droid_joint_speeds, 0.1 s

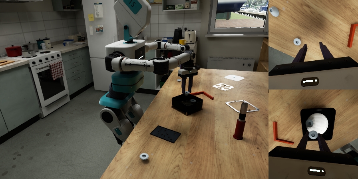R joints 90 7 -89 77 -90 91 117, 479 18 114, 0 0 -100, -73 -69 0, 41. L joints 73 78 -75 108 86 -90 68, 402 411 87, 0 0 -100, 63 -78 0, 58. Torso joints 302. Base. Camera 602 -1221 650, -36 85 -39, 93 37 -5

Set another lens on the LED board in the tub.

[-0.18, -0.03, -0.12, -0.01, -0.14, -0.17, 0.03, 0.76, -0.21, 0.61, -0.03, 0.06, 0.08, 0.35, -0.30, 0.55, 0.000, 0.000, 0.000, 0.00]
